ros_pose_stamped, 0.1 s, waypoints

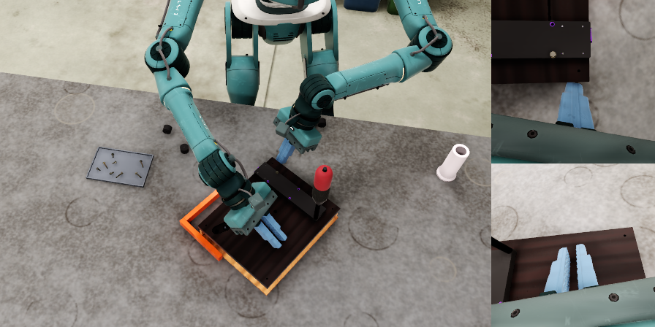R 721 -123 839, 49 57 -66, 75 -66 0, 11. L 496 -81 810, 19 -33 -92, -88 -48 -1, 0. Base. Camera 1154 -239 1830, -54 6 -84, 10 100 0
right_pose: {position: {x: 0.7208, y: -0.1234, z: 0.8390}, orientation: {x: -0.830, y: -0.377, z: -0.374, w: 0.171}}
right_gripper: {position: 0.0110}
left_pose: {position: {x: 0.4960, y: -0.0807, z: 0.8104}, orientation: {x: 0.842, y: -0.503, z: 0.172, w: 0.095}}
left_gripper: {position: 0.0000}
base: {forward: 0.0000, left: 0.0000, turn_left: 0.000}

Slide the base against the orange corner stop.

right_pose: {position: {x: 0.7284, y: -0.1108, z: 0.8307}, orientation: {x: -0.830, y: -0.378, z: -0.373, w: 0.169}}
left_pose: {position: {x: 0.4960, y: -0.0820, z: 0.8105}, orientation: {x: 0.841, y: -0.504, z: 0.173, w: 0.096}}
base: {forward: 0.0000, left: -0.0002, turn_left: -0.001}
